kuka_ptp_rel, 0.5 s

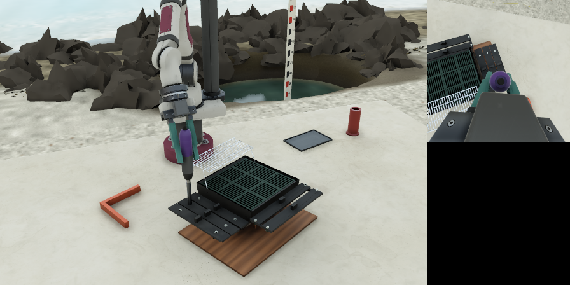R joints 20 7 122 21 30 -56, 408 -94 224, 50 4 -86, 8 -100 0, 29. Camera 1349 -300 773, -85 24 -47, 29 96 -3

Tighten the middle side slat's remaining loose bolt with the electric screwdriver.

GRIP(0.4)
